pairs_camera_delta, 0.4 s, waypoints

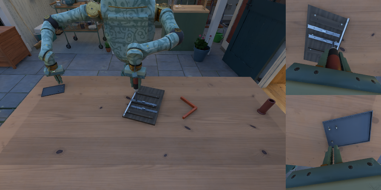R -610 -99 1028, -1 72 70, -94 24 -26, 6. L -41 -57 824, -1 72 69, -97 -17 16, 32. Base. Camera 690, 1 -72 -69

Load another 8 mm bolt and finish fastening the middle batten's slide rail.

R: position x=-2 y=+20 z=+17 rotation rx=-0.4 ry=-0.9 rz=-1.2 grip=+2 | L: position x=+0 y=-1 z=+0 grip=-10 | base forward=+0 left=+0 turn_left=+0.0
